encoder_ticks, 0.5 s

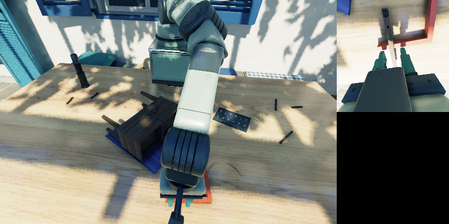R joints -23 84 -43 44 49 64 165, 650 72 46, 0 0 -100, -11 99 0, 35. Camera 816 61 502, -74 -9 -66, -14 99 1
1787,3009,1559,2548,2606,2780,3922,35

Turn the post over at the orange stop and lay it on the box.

1792,3026,1559,2534,2610,2774,3948,22
